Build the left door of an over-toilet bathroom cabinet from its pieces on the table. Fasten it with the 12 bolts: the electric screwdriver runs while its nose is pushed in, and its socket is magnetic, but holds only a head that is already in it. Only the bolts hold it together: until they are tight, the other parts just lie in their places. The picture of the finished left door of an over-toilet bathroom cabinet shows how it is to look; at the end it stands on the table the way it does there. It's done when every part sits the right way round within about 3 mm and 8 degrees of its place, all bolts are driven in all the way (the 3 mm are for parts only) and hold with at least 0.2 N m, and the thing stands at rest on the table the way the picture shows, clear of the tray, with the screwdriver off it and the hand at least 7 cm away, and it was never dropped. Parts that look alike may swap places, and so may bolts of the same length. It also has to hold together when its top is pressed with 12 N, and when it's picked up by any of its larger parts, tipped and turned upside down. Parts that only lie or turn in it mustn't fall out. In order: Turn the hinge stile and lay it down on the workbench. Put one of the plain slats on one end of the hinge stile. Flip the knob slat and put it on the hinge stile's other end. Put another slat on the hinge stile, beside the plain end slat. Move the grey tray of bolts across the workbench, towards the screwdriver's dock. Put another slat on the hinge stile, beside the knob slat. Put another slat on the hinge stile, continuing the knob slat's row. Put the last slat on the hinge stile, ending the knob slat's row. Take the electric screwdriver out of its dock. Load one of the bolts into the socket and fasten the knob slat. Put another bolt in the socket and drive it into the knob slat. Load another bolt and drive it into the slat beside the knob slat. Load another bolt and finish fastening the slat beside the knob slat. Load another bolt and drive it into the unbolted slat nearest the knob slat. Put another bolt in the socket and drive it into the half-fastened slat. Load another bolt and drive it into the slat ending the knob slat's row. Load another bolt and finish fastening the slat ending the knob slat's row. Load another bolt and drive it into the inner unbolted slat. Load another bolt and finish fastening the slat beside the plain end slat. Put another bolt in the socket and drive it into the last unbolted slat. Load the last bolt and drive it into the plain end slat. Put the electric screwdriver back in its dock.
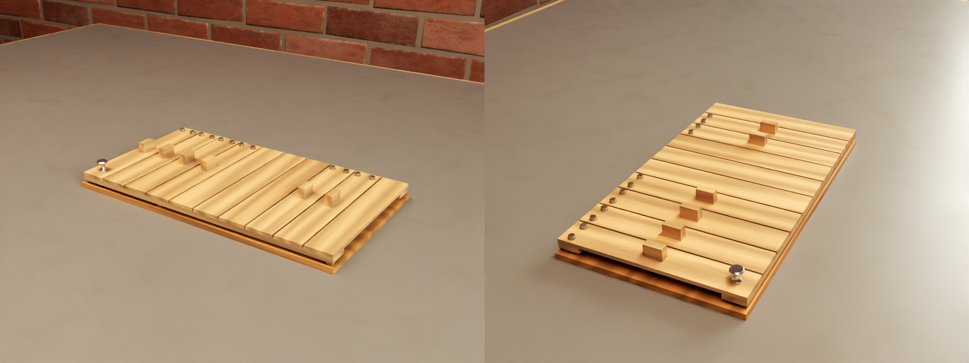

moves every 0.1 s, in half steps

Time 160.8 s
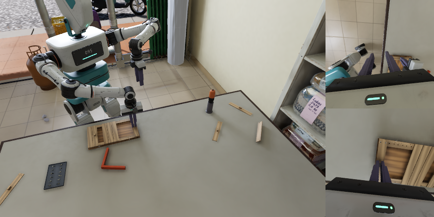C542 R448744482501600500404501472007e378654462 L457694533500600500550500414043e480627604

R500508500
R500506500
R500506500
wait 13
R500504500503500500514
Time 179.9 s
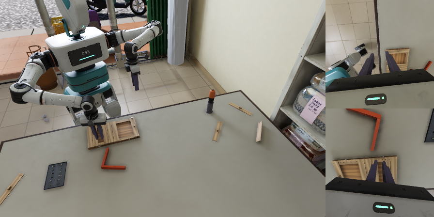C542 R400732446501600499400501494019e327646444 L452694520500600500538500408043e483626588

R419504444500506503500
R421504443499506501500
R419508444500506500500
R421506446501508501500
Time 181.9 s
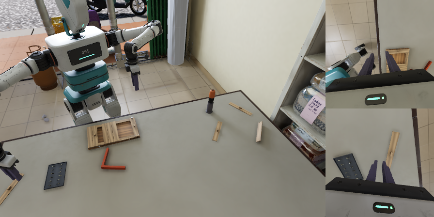C542 R312735385501600500402501518019e282649451 L452694520500600500538500408043e483625588

R444500462
R461500474499502501500
R479500484499502501500
R490500493
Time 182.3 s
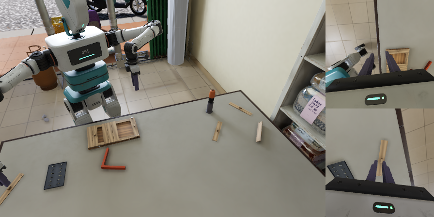C542 R301736378501600499402501521019e286651449 L452694520500600500538500408043e483625588

hold
hold
hold
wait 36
R500502500
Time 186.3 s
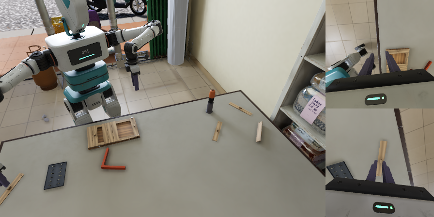C542 R300736377500600499402501521019e286651450 L452694520500600500538500408043e483625588

R499510501
R497518503
R494528503
R496536504
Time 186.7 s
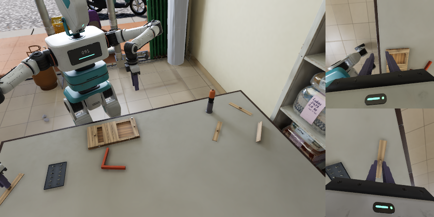C542 R299740378500600499402501521019e286652450 L452694520500600500538500408043e483625588

R497538506
R498534504
R499528501
R500520500
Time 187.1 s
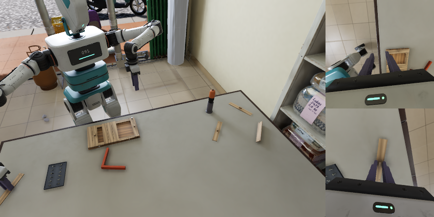C542 R299747379500600499402501521019e288656449 L452694520500600500538500408043e483625588

R500512500
R499506499
hold
hold
R499504499500500500481
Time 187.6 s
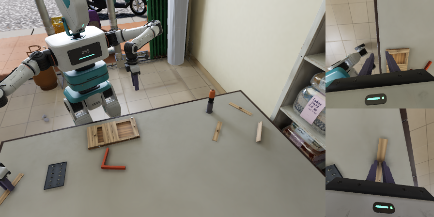C542 R299748379501600499402501521019e288656449 L452694520500600500538500408043e483625588

hold
hold
hold
hold
hold
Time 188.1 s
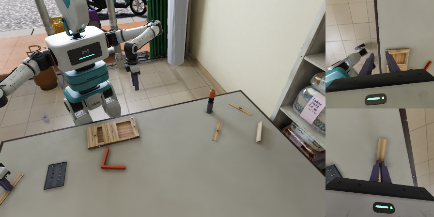C542 R299748379500600499402501521007e288656449 L452694520500600500538500408043e483625588

hold
hold
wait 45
R500502500
R500496500
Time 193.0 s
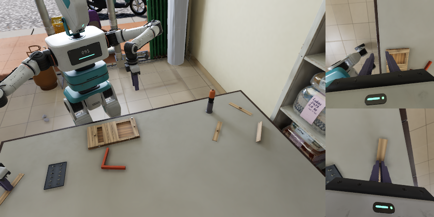C542 R299748378501600499402501521007e288656449 L452694520500600500538500408043e483625588

R500484500
R500466500
R506456503500502500500
R512454510500508500500
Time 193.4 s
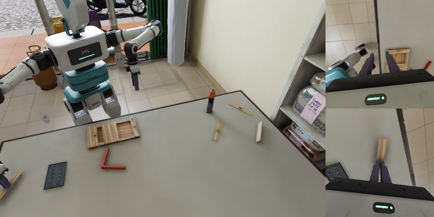C542 R299742379500600498402501521007e285653450 L452694520500600500538500408043e483625588

R524462522500520500500
R537472536501532499500
R550484549501542499500
R559492557500550500500
